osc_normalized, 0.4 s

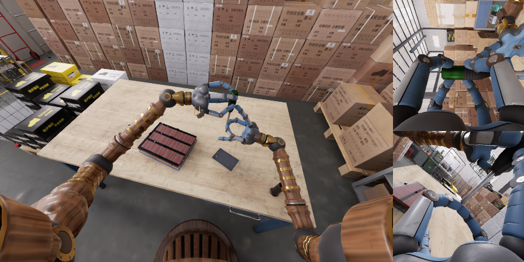R 628 -159 270, 33 92 19, 94 -34 0, 0, tips 0 -7 162, 135 0 167, 0 7 162, -134 0 167. L 627 -159 440, 0 -100 -1, -72 1 -69, 39, tips 0 31 176, 30 2 177, -1 -28 177, -29 -1 177. Base. Head 0 50. Camera 113 -1 836, 64 0 -77, 0 -100 0

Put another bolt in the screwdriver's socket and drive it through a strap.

[-0.002, -0.007, 0.011, 0.000, 0.000, 0.000, 1.00, 0.000, 0.000, 0.000, 0.000, 0.000, 0.000, 0.000, 0.000, 0.000, 0.000, 0.000, 0.000, 0.000, 0.000, 0.000, 0.000, 0.000, 0.000, 0.74, 0.000, 0.000, 0.000, 0.000, 0.000, 0.000, 0.000, 0.000, 0.000, 0.000, 0.000, 0.000, 0.000, 0.000, 0.000, 0.000, 0.000]
